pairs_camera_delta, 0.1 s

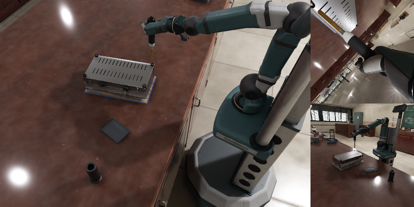R -45 -362 1117, -47 -59 66, -86 46 -20, 0, tips 35 61 104, 20 35 71, 5 34 71. Base. Camera 944, -1 -63 -78

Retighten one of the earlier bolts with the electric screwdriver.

position x=+0 y=+0 z=-1 rotation rx=-0.3 ry=+0.2 rz=+0.0 thumb thumb_x=-1 thumb_y=+3 thumb_z=-1 index index_x=+2 index_y=+11 index_z=-16 middle middle_x=+1 middle_y=+9 middle_z=-15 | base forward=+0 left=+0 turn_left=+0.0
